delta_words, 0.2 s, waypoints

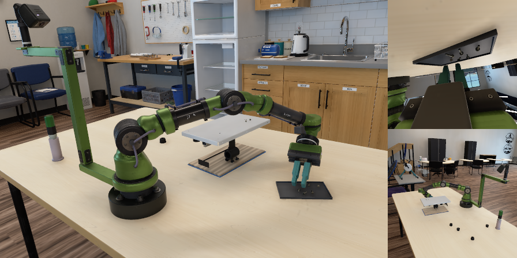R 292 463 817, -38 61 -69, 87 0 -48, 16. Camera 1258, -2 32 95, 100 6 0

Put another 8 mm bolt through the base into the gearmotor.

R tipaway 0 close 3
